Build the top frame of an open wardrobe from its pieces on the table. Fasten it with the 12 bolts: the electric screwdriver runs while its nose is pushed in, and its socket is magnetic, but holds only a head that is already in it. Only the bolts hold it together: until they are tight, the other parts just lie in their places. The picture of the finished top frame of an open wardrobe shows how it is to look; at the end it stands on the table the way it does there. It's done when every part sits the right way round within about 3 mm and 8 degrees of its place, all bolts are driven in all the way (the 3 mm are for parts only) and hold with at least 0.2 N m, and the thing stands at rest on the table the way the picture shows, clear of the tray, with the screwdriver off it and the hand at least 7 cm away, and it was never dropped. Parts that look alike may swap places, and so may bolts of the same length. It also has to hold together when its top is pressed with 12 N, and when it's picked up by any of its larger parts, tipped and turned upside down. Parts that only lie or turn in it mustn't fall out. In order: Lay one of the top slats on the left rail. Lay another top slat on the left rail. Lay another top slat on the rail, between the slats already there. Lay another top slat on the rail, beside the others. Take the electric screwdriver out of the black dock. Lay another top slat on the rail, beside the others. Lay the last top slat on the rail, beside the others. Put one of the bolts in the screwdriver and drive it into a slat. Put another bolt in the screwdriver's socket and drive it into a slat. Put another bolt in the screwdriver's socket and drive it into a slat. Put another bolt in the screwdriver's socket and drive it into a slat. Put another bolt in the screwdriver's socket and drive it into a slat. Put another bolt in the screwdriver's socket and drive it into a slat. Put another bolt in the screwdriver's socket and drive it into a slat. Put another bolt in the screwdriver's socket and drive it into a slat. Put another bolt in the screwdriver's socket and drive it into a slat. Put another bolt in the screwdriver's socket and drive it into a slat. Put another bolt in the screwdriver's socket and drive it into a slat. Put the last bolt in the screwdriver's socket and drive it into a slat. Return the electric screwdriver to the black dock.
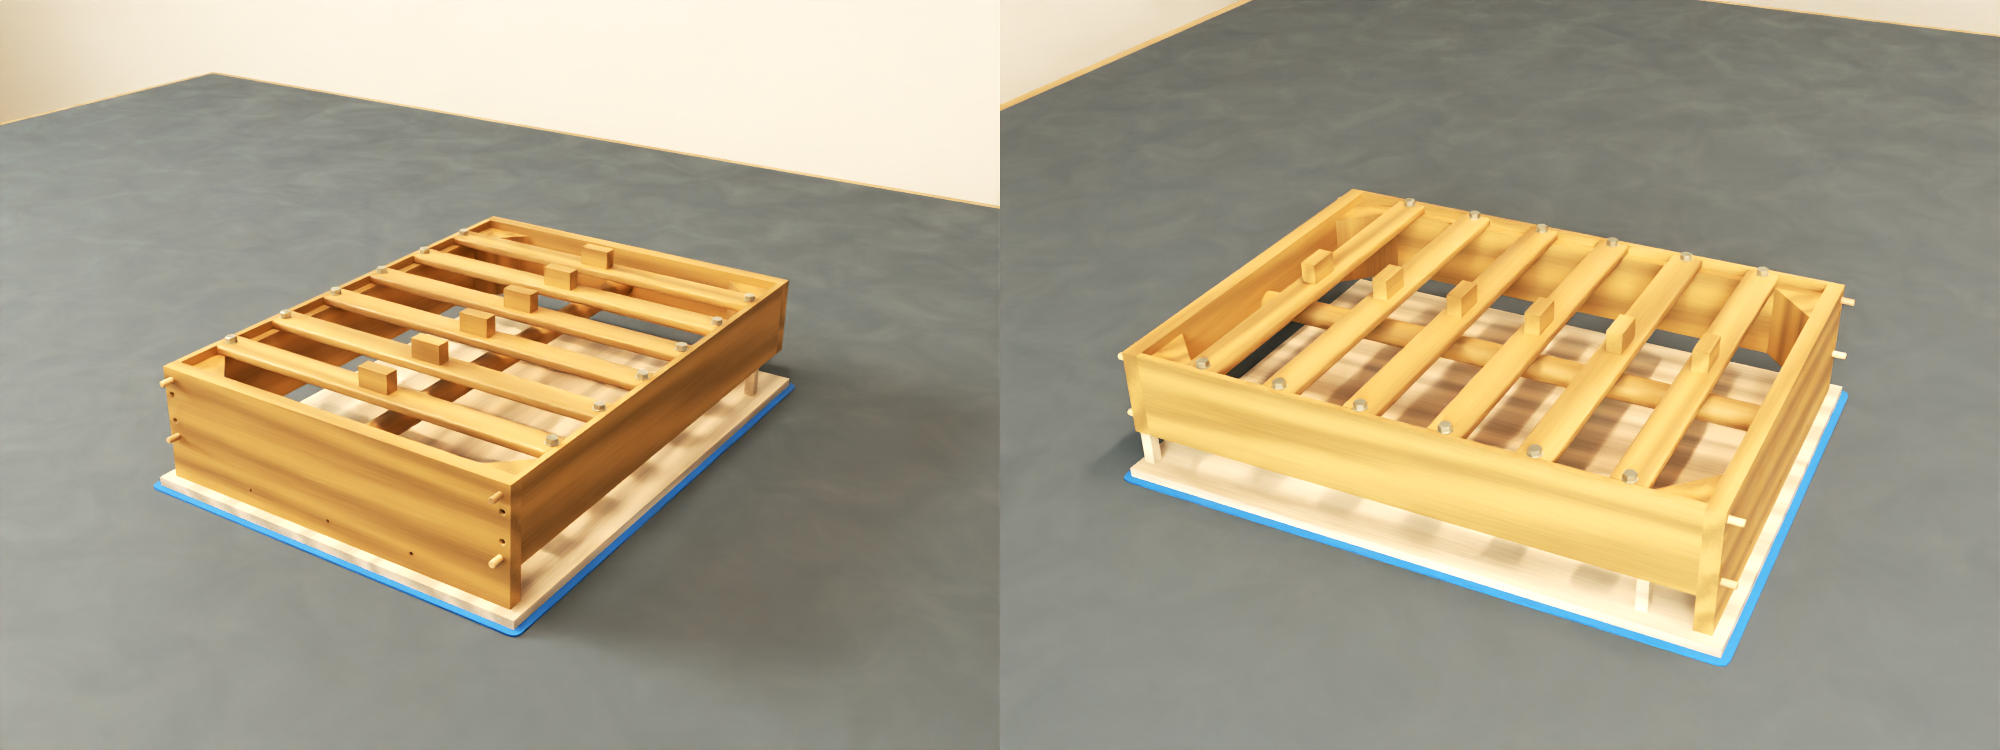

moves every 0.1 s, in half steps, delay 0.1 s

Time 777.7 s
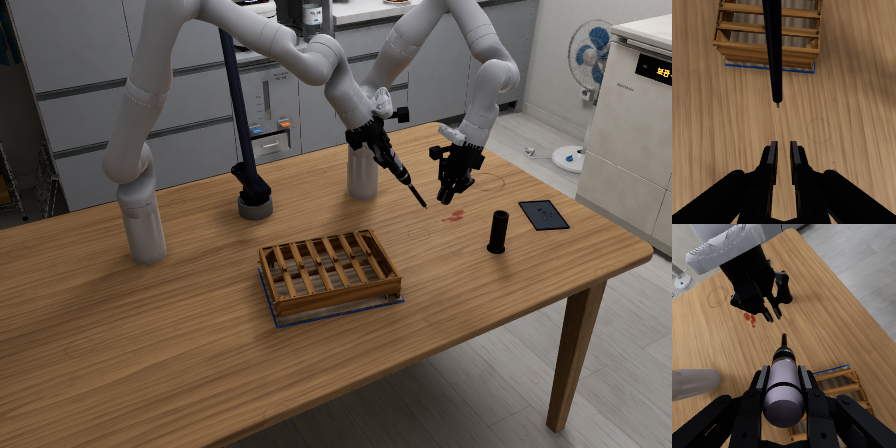C533 R528662566551583521504522403031e416569571 L569695586467593486462500592014e568572654

R447494448497500510500 L590518552502494497500
R450498447495500513500 L591524555504492493500
R457494449493500517500 L591526555506488490500
R462494449492500518500 L591528555507486488500
R465496451490500522500 L593528554507484488500
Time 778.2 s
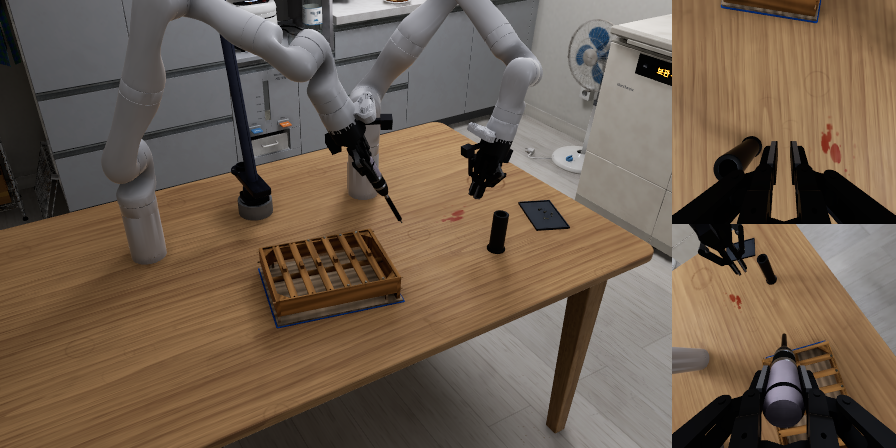C533 R515660552540590517501517402031e413568569 L593701601475596487454500589014e575576660

R469500453491500525500 L592528553508484486500
R472498455490500526500 L593528554509482484495
R473500453490500526500 L592526553510482485500
R473502453490500526500 L592528553510482485500
R471506454489500524500 L592526553510484485500
